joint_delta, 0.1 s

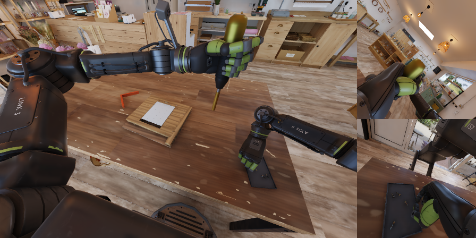R joints 79 38 -94 85 -67 101 70, 392 -214 23, -6 -17 -98, -95 33 0, 0, tips 17 38 106, 19 56 108, 6 43 73, -10 41 65, -21 39 59. L joints 107 43 -97 109 29 33 162, 358 -44 451, -69 -72 8, -72 68 -16, 0, tips 37 -65 102, 20 -35 72, 5 -33 72, -9 -29 69, -21 -28 67. Torso joints 328. Base. Head 17 47. Camera 100 23 536, 65 20 -73, 29 -96 0

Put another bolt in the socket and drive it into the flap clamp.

R500500500500500500500501t500499501i500501501m499500502r500500501l500499500 L505500497499497501503501t497494497i501492483m501489484r498487482l499489480 B500500500 E500500
